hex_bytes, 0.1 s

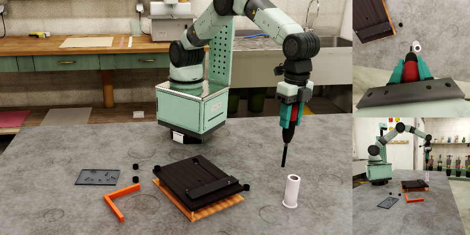R 335 416 912, 0 100 0, 89 0 46, 34. Camera 712, 0 40 92, 100 0 0

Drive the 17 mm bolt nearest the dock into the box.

89770F8308038018E2BEE
